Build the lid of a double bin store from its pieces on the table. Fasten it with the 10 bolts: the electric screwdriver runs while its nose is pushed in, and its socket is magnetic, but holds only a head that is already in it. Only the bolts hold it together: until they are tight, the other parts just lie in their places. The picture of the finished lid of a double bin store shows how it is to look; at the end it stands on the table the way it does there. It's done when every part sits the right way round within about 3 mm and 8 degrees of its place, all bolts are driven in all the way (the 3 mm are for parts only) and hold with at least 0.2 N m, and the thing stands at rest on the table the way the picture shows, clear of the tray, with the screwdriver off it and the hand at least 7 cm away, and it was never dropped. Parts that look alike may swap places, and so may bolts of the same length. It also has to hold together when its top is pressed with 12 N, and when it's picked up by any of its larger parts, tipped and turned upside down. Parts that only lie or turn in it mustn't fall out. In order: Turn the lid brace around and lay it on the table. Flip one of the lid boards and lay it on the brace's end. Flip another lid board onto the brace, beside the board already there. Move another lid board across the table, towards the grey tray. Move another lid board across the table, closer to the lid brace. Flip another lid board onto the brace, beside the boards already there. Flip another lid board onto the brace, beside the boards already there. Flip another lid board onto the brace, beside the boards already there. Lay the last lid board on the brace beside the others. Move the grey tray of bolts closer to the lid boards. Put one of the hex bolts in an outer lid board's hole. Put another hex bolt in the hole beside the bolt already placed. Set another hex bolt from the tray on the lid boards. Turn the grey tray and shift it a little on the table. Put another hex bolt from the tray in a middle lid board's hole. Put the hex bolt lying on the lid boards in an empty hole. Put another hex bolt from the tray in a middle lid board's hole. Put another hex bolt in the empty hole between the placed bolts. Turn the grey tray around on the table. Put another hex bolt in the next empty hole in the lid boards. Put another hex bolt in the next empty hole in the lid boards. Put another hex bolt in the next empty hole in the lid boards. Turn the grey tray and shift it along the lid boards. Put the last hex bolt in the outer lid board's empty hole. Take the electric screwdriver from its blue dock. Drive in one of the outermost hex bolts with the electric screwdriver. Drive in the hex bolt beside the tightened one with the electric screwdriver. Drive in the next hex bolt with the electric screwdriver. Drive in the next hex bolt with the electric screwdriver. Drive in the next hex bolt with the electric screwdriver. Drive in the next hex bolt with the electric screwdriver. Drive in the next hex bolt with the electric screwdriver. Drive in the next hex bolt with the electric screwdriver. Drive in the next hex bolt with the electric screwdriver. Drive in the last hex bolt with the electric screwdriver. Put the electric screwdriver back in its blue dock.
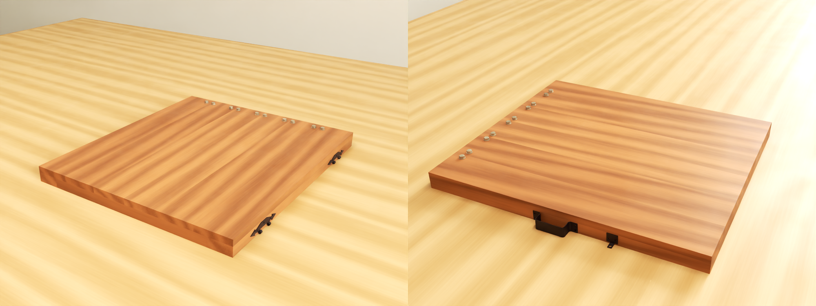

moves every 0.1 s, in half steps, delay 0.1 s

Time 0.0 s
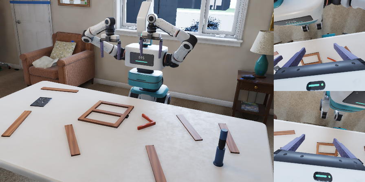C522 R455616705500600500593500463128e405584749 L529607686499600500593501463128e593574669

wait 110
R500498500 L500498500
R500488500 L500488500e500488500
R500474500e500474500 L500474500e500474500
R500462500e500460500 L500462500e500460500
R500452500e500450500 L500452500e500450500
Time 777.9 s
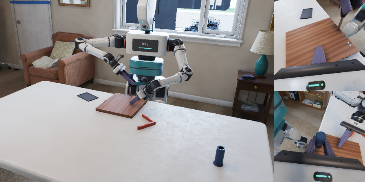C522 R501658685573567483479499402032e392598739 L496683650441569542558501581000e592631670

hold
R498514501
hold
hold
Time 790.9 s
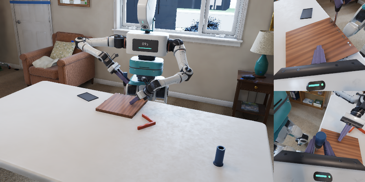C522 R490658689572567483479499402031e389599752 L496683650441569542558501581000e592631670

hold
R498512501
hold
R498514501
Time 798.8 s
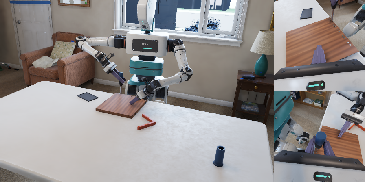C522 R483658692572567483479499402031e388598761 L496683650441569542558501581000e593631670

R498514501
hold
R498516501
hold
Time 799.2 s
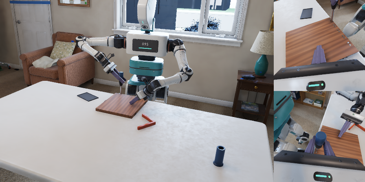C522 R483659692573567483479499402031e388598761 L496683650441569542558501581000e593631670

hold
hold
hold
hold
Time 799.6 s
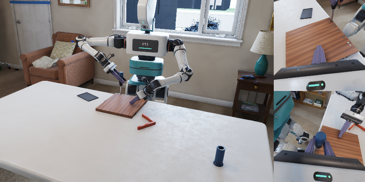C522 R483659692573567483479499402031e388598761 L496683650441569542558501581000e593631670

hold
R499516503
hold
hold
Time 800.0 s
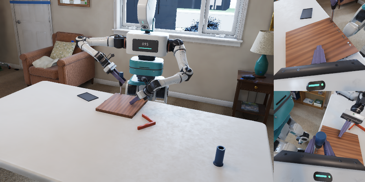C522 R483659692573567483479499402031e388598761 L496683650441569542558501581000e593631670

R498514501
hold
hold
hold
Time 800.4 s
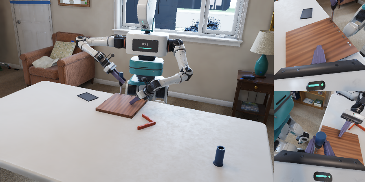C522 R483659692573567483479499402031e388598760 L496683650441569542558501581000e593631670

hold
hold
hold
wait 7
R501506502
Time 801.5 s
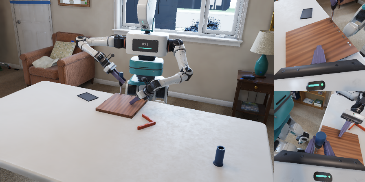C522 R483659692573567483479499402031e388598761 L496683650441569542558501581000e593631670

R501498502
R503484501
R502474499
R498474501
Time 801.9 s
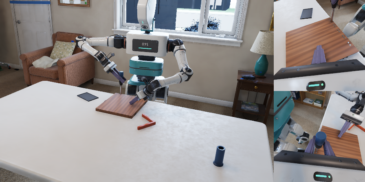C522 R483657692572567484479499402031e388598761 L496683649441569542558500581000e593632670

R494486502
R493494503
R489500504
R489504504
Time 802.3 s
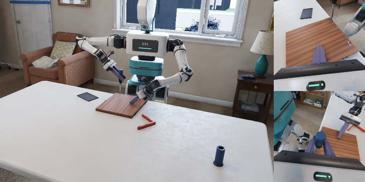C522 R481654693572567484479499402031e388597763 L496683649441569542558500581000e593631670

R490504502
R492506501
R496510500
R499512498
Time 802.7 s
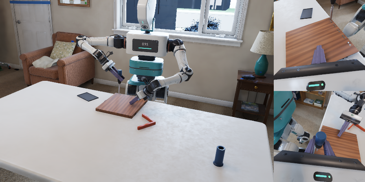C522 R480655693572567484479499402031e388597764 L496683649441569542558500581000e593631670

R500514500
R500514500
R500512500
R500512500
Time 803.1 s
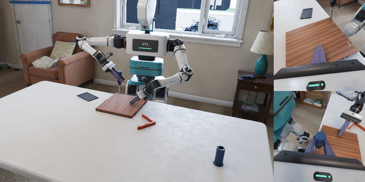C522 R480657693572567484479499402031e388598764 L496683649441569542558501581000e593631670

R498510501
R498510501
R499510503
hold
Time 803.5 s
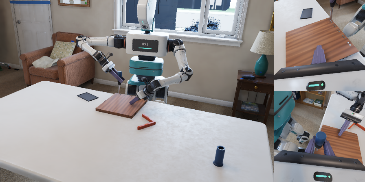C522 R480658693573567483479499402031e388598764 L496683649441569542558501581000e593631670

R500512500
hold
R498512501
hold
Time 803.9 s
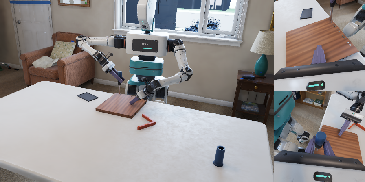C522 R480658693572567484479499402031e388598764 L496683650441569542558501581000e593631670

R499514503
hold
hold
hold
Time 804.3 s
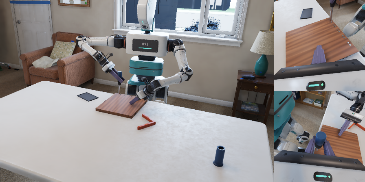C522 R480658693573567483479499402031e388598764 L496683650441569542558501581000e593631670

hold
R498514501
hold
hold
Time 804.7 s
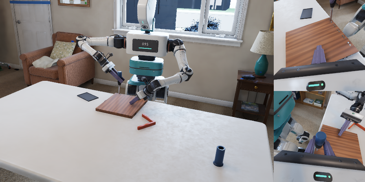C522 R480658693573567483479499402031e388598764 L496683650441569542558501581000e593631670

hold
R499514503
hold
R499516503
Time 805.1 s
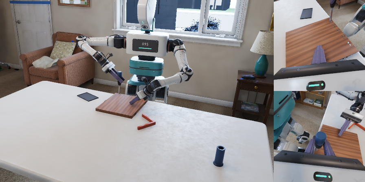C522 R480658693573567483479499402031e388598764 L496683650441569542558501581000e593631670

hold
hold
hold
hold
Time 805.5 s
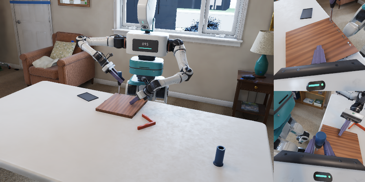C522 R480658693573567483479499402031e388598764 L496683650441569542558501581000e593631670

hold
hold
hold
R498516501
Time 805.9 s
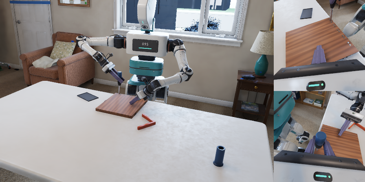C522 R480659693573567483479499402031e388598764 L496683650441569542558501581000e593631670

hold
R499516503
hold
hold
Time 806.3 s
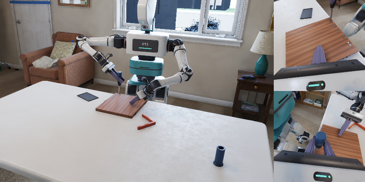C522 R480659693573567483479499402031e388598764 L496683650441569542558501581000e593631670

hold
hold
hold
hold
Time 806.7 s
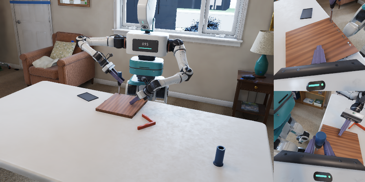C522 R480659693573567483479499402031e388598764 L496683650441569542558501581000e593631670

hold
hold
hold
hold
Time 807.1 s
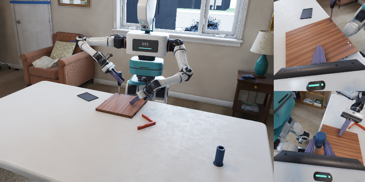C522 R480659693573567483479499402031e388598764 L496683650441569542558501581000e593631670

hold
hold
hold
hold
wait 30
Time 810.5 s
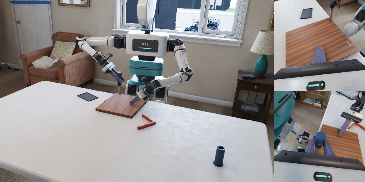C522 R480659693573567483479499402031e388598764 L496683650441569542558501581000e593631670

hold
hold
hold
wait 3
R499510503
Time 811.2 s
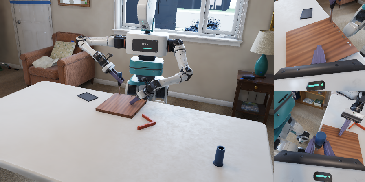C522 R480659693573567483479499402031e388598764 L496683650441569542558501581000e593631670

R499504503
R499492503
R497478503
R499462503
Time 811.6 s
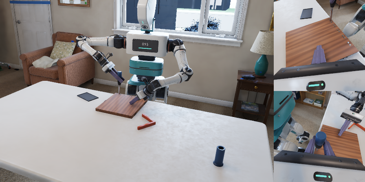C522 R480658693573567483479499402031e388598765 L496683649441569542558500581000e593632670

R500446500
R502450499 L503506501
R501462497 L503502501
R499478498 L501494502
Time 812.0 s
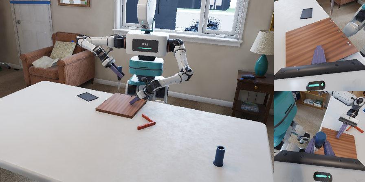C522 R480647694572567484479499402031e388596766 L496683650441569542558500581000e593631670

L498478501499500498540
R500498500 L498462501500500500540
L500454500500500500540
L501458497500500500540
